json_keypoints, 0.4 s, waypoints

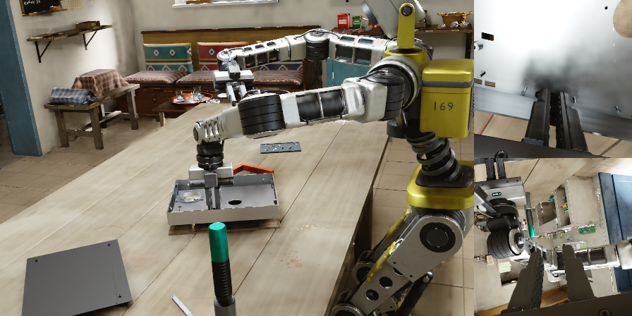R 466 107 294, -54 75 -38, -80 -60 -6, 22. L 453 317 56, -3 8 -100, -89 -46 -1, 8. Base. Camera -192 1366 647, 45 -83 -34, -89 -45 -7
{"right": {"points": [530.8, 16.4, 339.3, 482.6, 119.2, 295.1, 449.1, 93.9, 292.7]}, "left": {"points": [456.3, 307.5, 175.7, 440.5, 310.2, 56.0, 465.5, 323.0, 56.2]}, "base": [0.0, 0.0, 0.000]}

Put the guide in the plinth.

{"right": {"points": [530.6, 16.2, 339.5, 482.4, 119.0, 295.3, 448.9, 93.7, 292.9]}, "left": {"points": [456.3, 307.5, 174.7, 433.9, 306.8, 54.9, 472.2, 326.4, 55.3]}}
